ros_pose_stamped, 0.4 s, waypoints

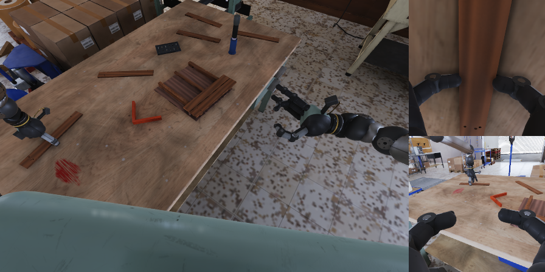R 471 -151 271, 2 100 0, 100 -2 0, 48, tips 0 -33 129, 23 103 129, 0 32 130, -23 103 129. L 421 735 2, 1 3 -100, -29 -96 -3, 35, tips 0 27 129, 23 -94 136, 0 -25 130, -23 -94 136. Base. Camera 121 9 699, 51 7 -86, 14 -99 0
right_pose: {position: {x: 0.4706, y: -0.1507, z: 0.2706}, orientation: {x: -0.504, y: -0.495, z: -0.505, w: 0.495}}
right_gripper: {position: 0.0479}
right_thumb: {thumb_x: 0.0000, thumb_y: -0.0334, thumb_z: 0.1290}
right_index: {index_x: 0.0230, index_y: 0.1027, index_z: 0.1288}
right_middle: {middle_x: 0.0000, middle_y: 0.0322, middle_z: 0.1305}
right_ring: {ring_x: -0.0230, ring_y: 0.1025, ring_z: 0.1290}
left_pose: {position: {x: 0.4211, y: 0.7353, z: 0.0016}, orientation: {x: -0.989, y: 0.149, z: -0.002, w: 0.015}}
left_gripper: {position: 0.0348}
left_thumb: {thumb_x: 0.0000, thumb_y: 0.0274, thumb_z: 0.1288}
left_index: {index_x: 0.0230, index_y: -0.0941, index_z: 0.1364}
left_middle: {middle_x: 0.0000, middle_y: -0.0252, middle_z: 0.1295}
left_ring: {ring_x: -0.0230, ring_y: -0.0941, ring_z: 0.1364}
base: {forward: 0.0000, left: 0.0000, turn_left: 0.000}

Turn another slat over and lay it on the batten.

right_pose: {position: {x: 0.4709, y: -0.1495, z: 0.2712}, orientation: {x: -0.504, y: -0.495, z: -0.505, w: 0.495}}
right_gripper: {position: 0.0483}
right_thumb: {thumb_x: 0.0000, thumb_y: -0.0336, thumb_z: 0.1291}
right_ring: {ring_x: -0.0230, ring_y: 0.1020, ring_z: 0.1296}
left_pose: {position: {x: 0.4194, y: 0.7329, z: 0.0105}, orientation: {x: -0.989, y: 0.151, z: 0.000, w: 0.004}}
left_gripper: {position: 0.0200}
left_thumb: {thumb_x: 0.0000, thumb_y: 0.0124, thumb_z: 0.1216}
left_index: {index_x: 0.0230, index_y: -0.0889, index_z: 0.1403}
left_middle: {middle_x: 0.0000, middle_y: -0.0021, middle_z: 0.1181}
left_ring: {ring_x: -0.0230, ring_y: -0.0886, ring_z: 0.1405}
base: {forward: 0.0002, left: -0.0001, turn_left: -0.001}
